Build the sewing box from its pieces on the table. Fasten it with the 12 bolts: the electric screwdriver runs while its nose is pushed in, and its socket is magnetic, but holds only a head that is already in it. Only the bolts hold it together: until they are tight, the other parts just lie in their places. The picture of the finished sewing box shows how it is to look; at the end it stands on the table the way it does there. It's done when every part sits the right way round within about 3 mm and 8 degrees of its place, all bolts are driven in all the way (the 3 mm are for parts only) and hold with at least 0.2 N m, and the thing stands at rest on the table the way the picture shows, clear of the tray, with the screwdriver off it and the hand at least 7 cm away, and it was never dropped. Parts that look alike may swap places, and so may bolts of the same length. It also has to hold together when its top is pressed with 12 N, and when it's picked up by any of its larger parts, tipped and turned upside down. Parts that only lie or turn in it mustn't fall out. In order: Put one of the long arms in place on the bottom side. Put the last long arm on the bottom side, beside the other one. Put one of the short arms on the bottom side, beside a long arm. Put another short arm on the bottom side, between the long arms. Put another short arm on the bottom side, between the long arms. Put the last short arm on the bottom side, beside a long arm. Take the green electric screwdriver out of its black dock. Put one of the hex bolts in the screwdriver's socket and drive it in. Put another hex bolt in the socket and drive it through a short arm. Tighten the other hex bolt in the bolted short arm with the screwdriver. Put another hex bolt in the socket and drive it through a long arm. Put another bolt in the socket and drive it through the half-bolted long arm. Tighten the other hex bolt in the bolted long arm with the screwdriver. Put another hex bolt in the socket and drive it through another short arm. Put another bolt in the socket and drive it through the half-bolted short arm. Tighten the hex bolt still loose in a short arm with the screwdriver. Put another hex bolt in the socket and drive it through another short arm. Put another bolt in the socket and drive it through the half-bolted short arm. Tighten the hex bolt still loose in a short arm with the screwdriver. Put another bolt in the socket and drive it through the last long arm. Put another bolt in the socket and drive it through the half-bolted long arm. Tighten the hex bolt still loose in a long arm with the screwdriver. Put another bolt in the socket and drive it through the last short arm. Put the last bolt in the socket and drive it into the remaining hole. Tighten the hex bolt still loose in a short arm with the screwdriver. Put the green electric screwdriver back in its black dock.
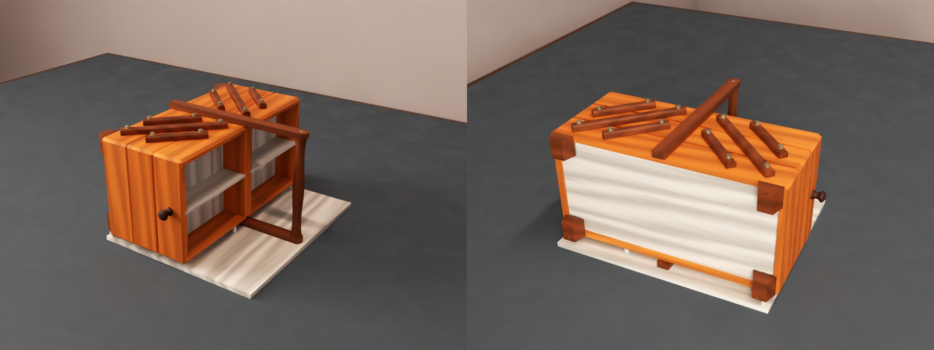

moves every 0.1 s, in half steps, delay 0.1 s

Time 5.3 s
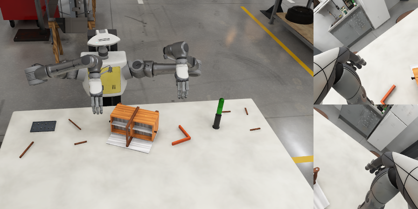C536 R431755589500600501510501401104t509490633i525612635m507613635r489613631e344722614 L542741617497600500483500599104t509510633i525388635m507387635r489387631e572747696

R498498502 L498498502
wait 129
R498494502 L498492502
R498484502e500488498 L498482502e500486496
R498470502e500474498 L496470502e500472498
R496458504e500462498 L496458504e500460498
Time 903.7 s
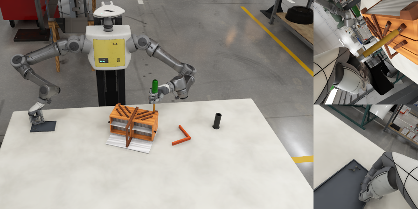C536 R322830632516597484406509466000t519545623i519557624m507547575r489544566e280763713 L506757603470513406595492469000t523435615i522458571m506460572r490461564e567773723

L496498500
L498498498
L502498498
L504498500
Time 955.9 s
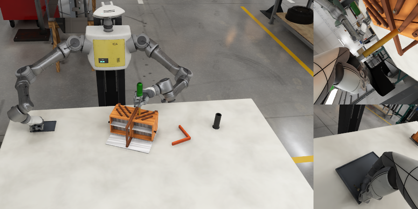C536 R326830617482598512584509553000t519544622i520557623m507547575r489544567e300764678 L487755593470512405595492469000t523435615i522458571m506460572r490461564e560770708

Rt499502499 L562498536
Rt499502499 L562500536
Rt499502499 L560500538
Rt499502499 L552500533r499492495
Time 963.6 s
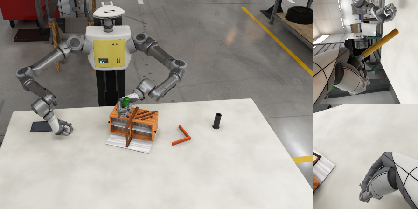C536 R391811599571558541507551414000t519545623i520556624m507547575r489544567e302764676 L463761566493558419597521507000t523435615i522458571m506460572r489461564e541740678

R555490494507558482500t499503499 L422522437527482518500m499490492
R559490494505560482500t499503499e513552517 L422524435525480518500
R556488496503556482500t499502499i500498499 L426522437521482517500
R550488497501550482500t499502498 L434518444519484517500
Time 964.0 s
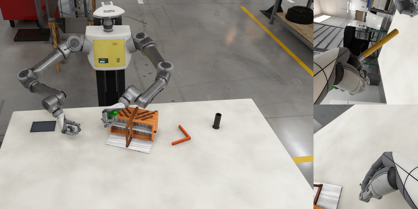C536 R404808595588547509478557421000t519545623i520556624m507547575r489544567e303773680 L446768552494572431592531524000t523435615i522458571m505460572r489461564e517740666

R536490498499536486500t499502498 L454510463513488511500m500490492
R520494501499520492500t499503498 L477502484506492506500r500492494
R510496503500510498500t499503499 L494498498
Rt499503499 L502496502500498500500
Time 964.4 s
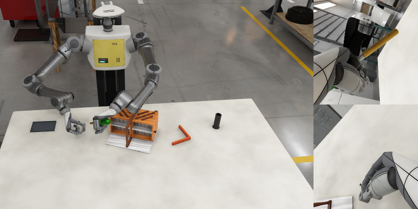C536 R409806594591541492468559426000t519545622i520556624m507547575r489544567e308782682 L439771546493576435588535532000t523435615i522458571m506460572r490461564e506741662

R502498502t499503499
Rt499503499
Rt499503498 L500496506r499492494
Rt499503498
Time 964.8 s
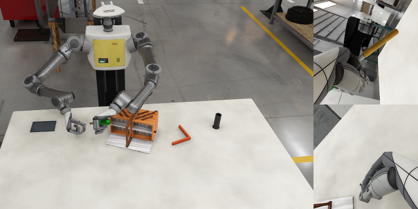C536 R409806594591541492467559426000t519545623i520556624m507547575r489544567e308782682 L439771546493576435588535532000t523435615i522458571m506460572r490461564e505741662

Rt499503499
Rt499503499
Rt499503499
Rt499503499
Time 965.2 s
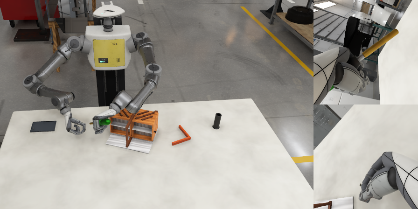C536 R409806594591541492467559426000t519545622i520556624m507547575r489544567e308782682 L439771546493576435588535532000t523435615i522458571m506460572r490461564e505741662

Rt499503499
Rt499502499
Rt499502499 Lm500490492
Rt499502499
Rt499502499
Rt499502499
Rt499502499
Rt499502499 Lr499492494
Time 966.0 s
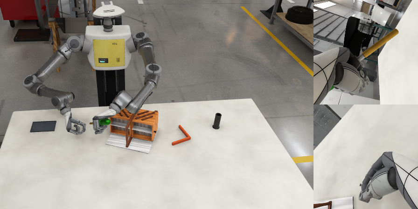C536 R409806594591541492467559426000t519545622i520556624m507547575r489544567e308782682 L439771546493576435588535532000t523435615i522458571m506460572r490461564e505741662

Rt499502499 Li500492490
Rt499502499
Rt499502499
Rt499502499
Rt499502500
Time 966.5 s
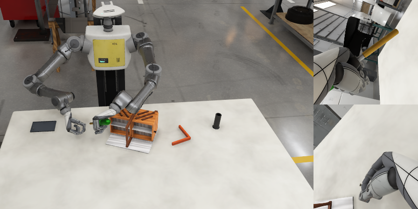C536 R409806594591541492467559426000t519545622i520556624m507547575r489544567e308782682 L439771546493576435588535532000t523435615i522458571m506460572r489461564e505741662

Rt499502500
R504494500t499502499 L499498508
R506488496t500503499i500497499 L497506512
R511480491t500503499 L493518518
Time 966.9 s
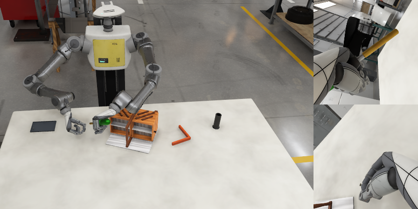C536 R410805593591541492467559426000t519545623i520556624m507547575r489544567e308782681 L438773547493576435588535532000t523435615i522458571m506460572r489461564e506741662

R513472485t500503499 L488528523
R515466485t500503499 L488532525i501492490
R515464485t500503499 L490532525
R515466485498500500500t500503499 L488530525
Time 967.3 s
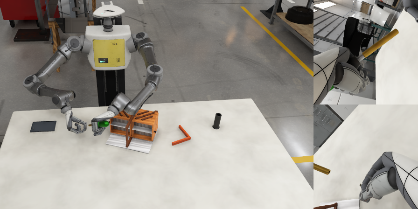C536 R412799589591541492467559426000t519545623i519556624m507547575r489544567e311779677 L436780551494576435588535532000t523435615i522458571m506460572r489461564e509743663

R513468487t500503499 L488528525
R509478493t500503499 L493518520
R506486496t500503499 L497508514
R504492500t500503499 L497502510
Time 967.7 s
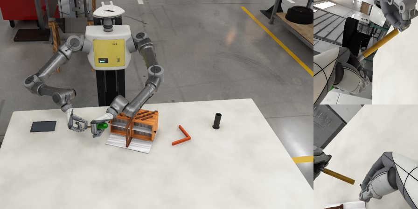C536 R414795587591541492468558426000t519545623i519556624m507547575r489544567e313777674 L434785554493576435588535532000t523435615i522458571m506460572r489461564e510744664

Rt500503499
Rt500503499
Rt500503499 Lm501490491
Rt500503499
Rt500503499
Rt500503499i501496498 L502494504
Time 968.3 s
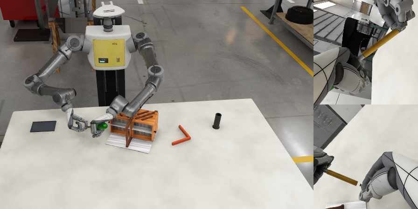C536 R414794587591541492468558426000t519546623i519556624m507547575r489544567e313777673 L433785554493576435588535532000t523435615i522458571m506460572r490461564e510744664

Rt500503499
Rt500503499 Lm500490492
Rt500503499
Rt500503499
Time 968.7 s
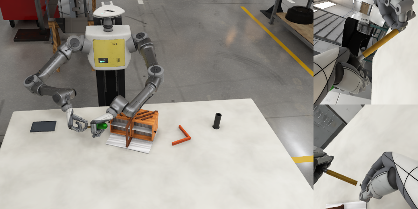C536 R414794587591541492468558426000t519545623i520556624m507547575r489544567e313777673 L433785554493576435588535532000t523435615i522458571m506460572r489461564e510744664

Rt500503499
Rt500503499 Lm499490491
Rt500503499
Rt500503499
Rt500503498
Rt499503498
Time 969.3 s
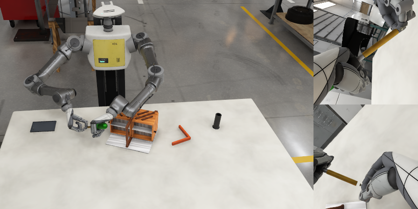C536 R414794587591541492468558426000t519545623i520556624m507547575r489544567e313777673 L433785554493576435588535532000t523435615i522458571m506460572r489461564e510744664

Rt499503499 Lm500490492
R502496502504498496500t499503499
R500494502513498491500t499503499
R500494502519498485500t499503499
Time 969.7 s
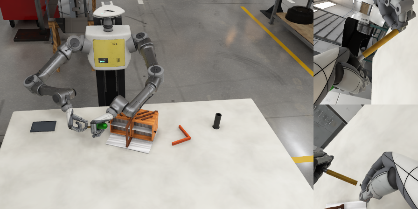C536 R415794587592539494469561427000t519545623i520556624m507547575r489544567e313776673 L433785554493576435588535532000t523435615i522458571m506460572r489461564e510744664

R502496502523498483500t499503499
R502496500519498487500t499503499
Rt499503499
R502498502502500500500t499503498
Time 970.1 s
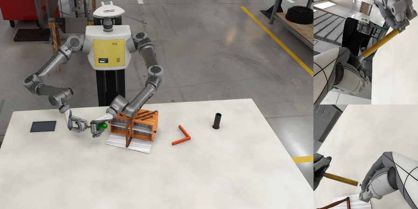C536 R415793587596529500477574436000t519545623i520556624m507547575r489544567e313775672 L433785554493576435588535532000t523435615i522458571m506460572r489461564e510744664

Rt499503498
Rt499503499
Rt499503499i500497498
Rt499503499
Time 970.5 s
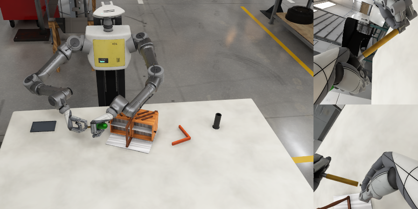C536 R415793587595530500477574437000t519545623i520556624m507547575r489544567e313775672 L433785554493576435588535532000t523435615i522458571m506460572r489461564e510744664

R502496504t499503499
Rt500503499
Rt500503499
Rt500503499
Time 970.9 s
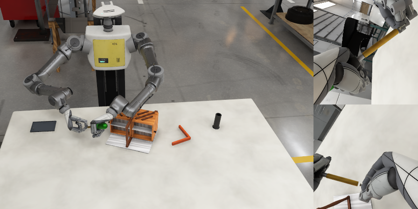C536 R415793587595530500477574437000t519545623i520556624m507547575r489544567e313775672 L433785554493576435588535532000t523435615i522458571m506460572r489461564e510744664

Rt500503499
Rt500503499
Rt499503499
Rt499503499
Rt499503499
R502498502t499503499
R502498502496506506500t499503499
R504496502491510509500t499503499e504502496
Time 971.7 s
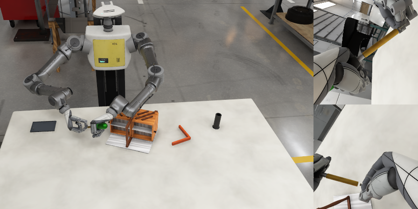C536 R415793587595531498475573436000t519545623i520556624m507547575r489544567e313775672 L433785554493576435588535532000t523435615i522458571m506460572r489461564e510744664

R506494502491508507500t500503499
Lr499493493
R504496500
R504496500
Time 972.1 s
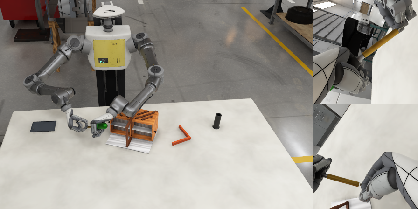C536 R416793586594534493470569434000t519545623i520556624m507547575r489544567e313775672 L433785554493576435588535532000t523435615i522458571m506460572r489461564e510744664

hold
R504496502
R504494502496506506500
R502494504491510509500
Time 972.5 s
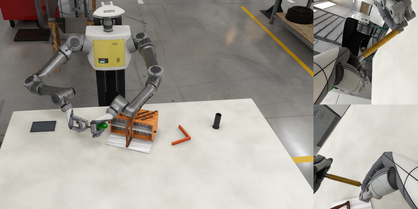C536 R416793586593536491468568434000t519545623i520556624m507547575r489544567e314775671 L433785554493576435588535532000t523435615i522458571m506460572r489461564e510744664

R502496504498500502500
R502498500511488489500
R500496500513486487500
R500496502509490491500
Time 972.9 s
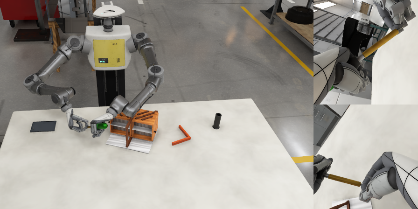C536 R416792586595532497474572436000t519545623i520556624m507547575r489544567e314774671 L433785554493576435588535532000t523435615i522458571m506460572r489461564e510744664

R502496504502498498500 Lr500492494
R504496504496506504500
R504496504494508506500
R504498504494506506500 Lr499492494
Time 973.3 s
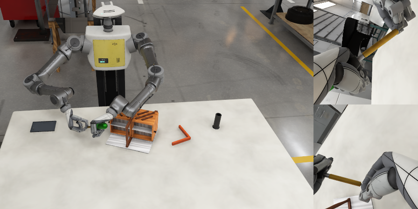C536 R416792587594533495472571435000t519545623i520556624m507547575r489544567e314775671 L433785554493576435588535532000t523435615i522458571m506460572r490461564e510744664

R504500502
R502500500
R500498500 Lm501490492
R498498500
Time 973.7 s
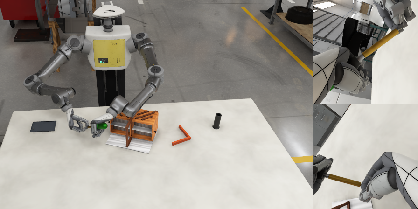C536 R416793586594534493470570435000t519545623i520556624m507547575r489544567e314775671 L433785554493576435588535532000t523435615i522458571m506460572r490461564e510744664

hold
R500496502500500502500 Lm500490492
R500494504498504504500t500504498
R500492504493506508500t500504498
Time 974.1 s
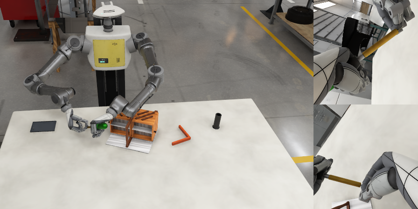C536 R416792586593535492468569435000t519545623i520556624m507547575r489544567e314775671 L433785554493576435588535532000t523435615i522458571m506460572r490461564e510744664

R502494506489510509500t500503499e504502496
R505494508489512511500t500503499
R504496504496504504500t500503499
R504498500504494494500t500503499 Lm499490492
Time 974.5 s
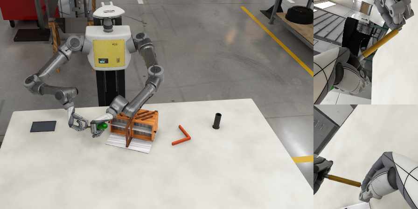C536 R416792586590540485461563433000t519545623i520556624m507547575r489544567e314775671 L433785554493576435588535532000t523435615i522458571m506460572r490461564e510744664

R500502498513486487500t500503499
R500502498517480481500t500503499
R500500498515482483500t500503499
R500498500511488487500t500503499
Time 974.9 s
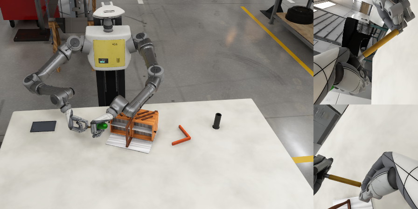C536 R416792586596529501478574437000t519545623i520556624m507547575r489544567e313773670 L433785554493576435588535532000t523435615i522458571m506460572r490461564e510744664

R502498504504498496500t500503499
R502498506495506508500t500503499
R501498508491510511500t500503498
R499500510489510511500t500503498
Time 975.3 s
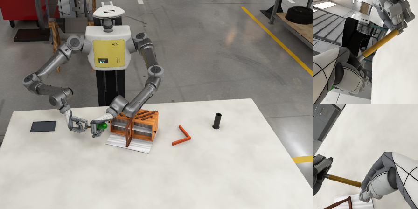C536 R416793586594533496472571436000t519545623i520556624m507547575r489544567e313773671 L433785554493576435588535532000t523435615i522458571m506460572r490461564e510744664

R497500510t500503498
R497500508498502502500t500504499 L502496504500500500500
R500500506t500504499
hold
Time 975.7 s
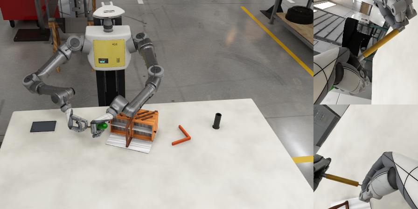C536 R415793587594535494470569435000t519546623i520556624m507547575r489544567e312774672 L433785554493576435588535532000t523435615i522458571m506460572r490461564e510745664

R502498502t500502499i500498499 L502494506
Rm500500501r500500501
Rm500500502 Lm500490491
hold
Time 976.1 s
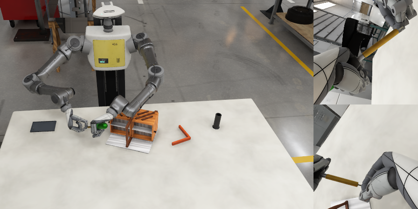C536 R415793587594535494470570435000t519546622i520556624m507546576r489544567e312774672 L433785555493576435588535532000t523435615i522458571m506460572r490461564e510744664

hold
Rm500501500
hold
hold
hold
hold
Rt500503499
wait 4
Lm501490492
Rt500502499
hold
Lm500490492
hold
hold
Rm500500499
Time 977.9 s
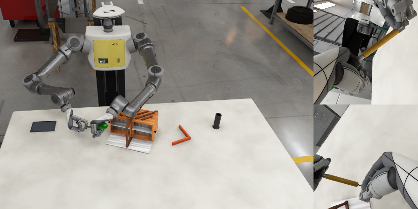C536 R415794587594535494470570435000t519546622i520556624m507547575r489544567e312774672 L433785554493576435588535532000t523435615i522458571m506460572r490461564e510744664

hold
R502498504
Rt500500499i500500499m500500501r500499501 L502494502
R502500504t499496500i499504500m500500502r500499503 L502494500m499490492r499492494
R498502506t499494500i499506500r500499504 L506490496
R493504510t500497501i500502501m499500502e496498504 L512484495
R487506513500502502500t499496500i499503500m499500502 L520478495498502498500
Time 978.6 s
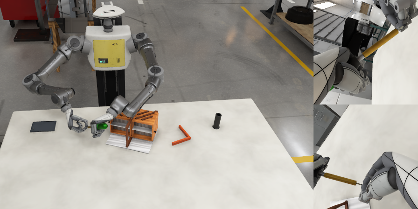C536 R414794588594535494470570435000t518541622i519561624m507547577r489543571e311774673 L435784553493576435588535532000t523435615i522458571m506460572r489461564e509745664

R477510519500504506500t500497500i500503500m500500502 L528472504494504496500
R454514525499508514500m500500502 L541464523489508491500
R434516532501510522500 L552456537481512485500
R421520539502512526500 L561452548477518480500
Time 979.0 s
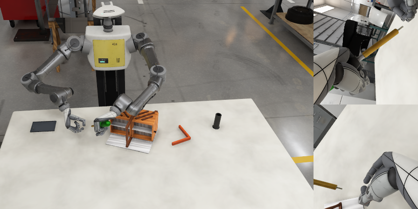C536 R406798591590541489462567436000t518539622i519563624m507547579r489543572e304772678 L441778554494572430591532525000t523435615i522458571m506460572r489461564e520742667

R417522541502514528500 L565450552475520480500
R415522541502516530500e458468533 L567450552475520482500
R413522542504516530500 L569448553475520482500m500490492
R413520544504514530500 L571448553473520484500
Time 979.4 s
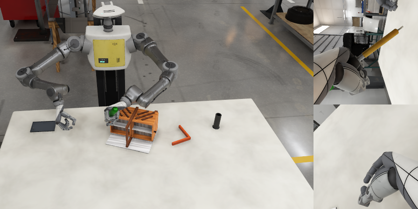C536 R383805600576562480439556444001t518538622i519563624m507547580r489543572e294766687 L457765566492556417598520504000t523435615i522458571m506460572r489461564e538741676

R415520545506514530500 L573450551473520484500
R415524543508514531500 L573454551473520486500
R413526540508516531500 L575458551471520488500
R411526540508516529500 L577468553469520488500
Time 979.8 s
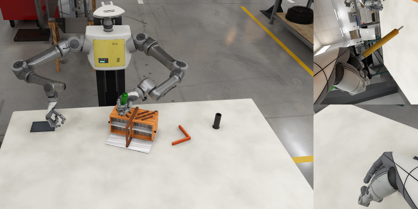C536 R362811609558578475422543454001t518538622i519563624m507547580r489543572e287759695 L472754576485537409599508487000t523435615i522458571m506460572r489461564e552749689

R411524540510514529500e478468525 L579478555467520488500
R411524538510514529500 L577492555467520490500
R409526536510516529500 L571504551470520492500
R411530536512516529500 L548516535478514495500
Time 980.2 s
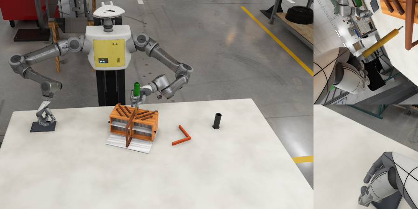C536 R341817617538589475411528465001t518538622i519563624m507547580r489543572e282753702 L487750588473516405596494471000t523435615i522458571m506460572r489461564e560764703

R413532536514516529500 L527520518488508497500
R420528533512514527500e495488508 L510516507496502500500r499493493
R432524530511512523500 L502508502
R457516521507510514500 L498500502500500500500m501490491
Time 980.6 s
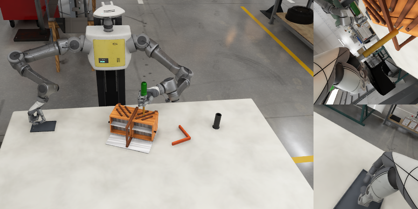C536 R324823624520596480404514475001t518538622i519563624m507547580r489543572e280749705 L490753590470511405595491469000t523435615i522458571m506460572r489461564e559770707

R479508511503506508500 L500498502
R492502505
Lm500490492
Lr499492494
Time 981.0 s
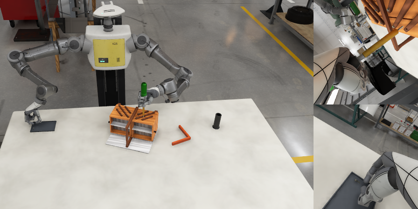C536 R319825626514597482403510479001t518538622i519563624m507547580r489543572e280750705 L490753589469510405595491469000t523435615i522458571m506460572r489461564e559770707

hold
hold
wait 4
Lm499490492
hold
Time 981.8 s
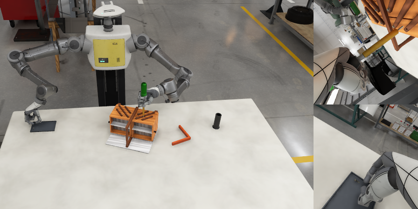C536 R319825626514597482403510479001t518538622i519563624m507547580r489543572e280750705 L490753589469510405595491469000t523435615i522458571m506460572r489461564e559770707

hold
hold
hold
Lm500490492
hold
Lr500492494
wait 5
R500498500t500502500i500498500 L500498500r499492494
R500500496t500502499i500498499m500500499r500500499 L500500494
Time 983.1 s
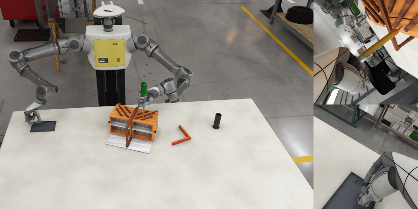C536 R319825626514597482403510479001t518538622i519563624m507547580r489543572e280750705 L490753589470510405595491469000t523435615i522458571m506460572r490461564e559770706

R499504490t500502499i500498499m500500498r500500497 L501500490
R497508480t500502499i500498499m500500497 L499502490
R497512478m500500497r500500497 L498502494
R499514486t500501500r500501498 L498504498
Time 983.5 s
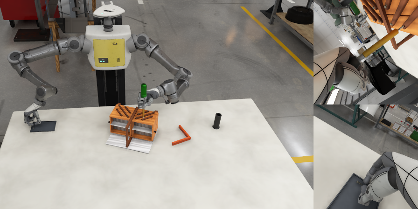C536 R319826623514597482403510479000t518541621i519561623m507547577r489543569e281753703 L490754587469510405594491468000t523435615i522458571m506460572r490461564e557771705

R498512494 L500502502
R500508500m500500499 L504500504
R500504502 L504500506
Rt500499501i500501501m500499504r500499504 L500500506
